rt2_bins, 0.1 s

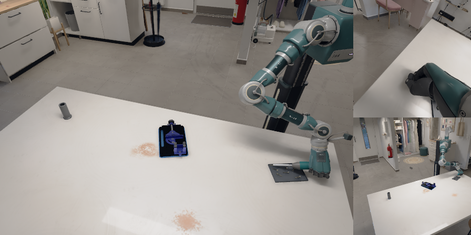R 429 -151 9, -1 29 -96, 90 -42 -14, 0, tips 35 65 102, 20 39 66, 6 36 69, -9 30 67, -20 28 66. Base. Camera 874 -910 886, -73 16 -66, 21 98 0

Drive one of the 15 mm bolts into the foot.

0 128 127 128 128 128 128 255 128 128 128 128 128 128 128 128 128 128 128 128 128 128 128 128 128 128
